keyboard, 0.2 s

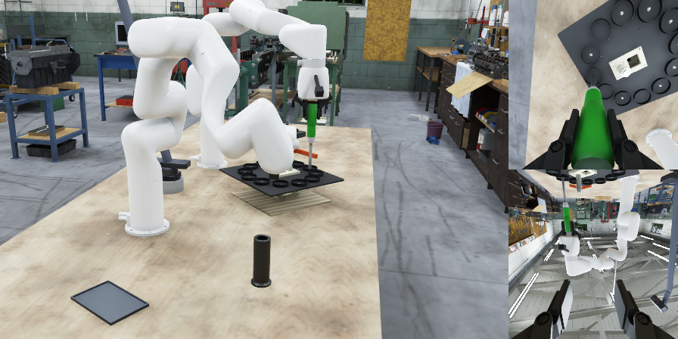R 58 275 1249, 4 0 100, -100 0 4, 52. L 200 308 1669, 2 100 0, -99 2 -10, 34. Camera 596, 1 29 96, 100 -2 0

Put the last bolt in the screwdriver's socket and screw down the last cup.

L> d2 r9 s1 x34
